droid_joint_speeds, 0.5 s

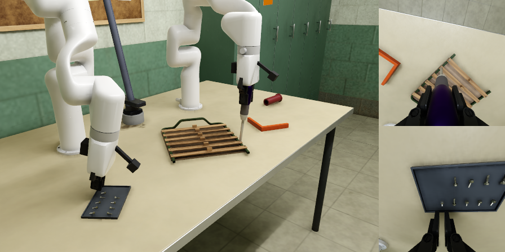R joints 11 9 -23 140 -9 44 -41, 411 -437 47, -23 -12 -96, 58 -81 -4, 9. L joints 19 13 6 106 0 60 35, 545 103 199, 2 -3 -100, 17 -98 3, 36. Camera 1127 -812 512, -64 68 -37, 73 68 -2

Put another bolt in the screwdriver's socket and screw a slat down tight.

[-0.01, 0.10, 0.02, -0.01, 0.05, -0.08, 0.00, 0.90, -0.29, 0.72, 0.00, -1.01, 0.38, 0.81, -0.38, 1.00]
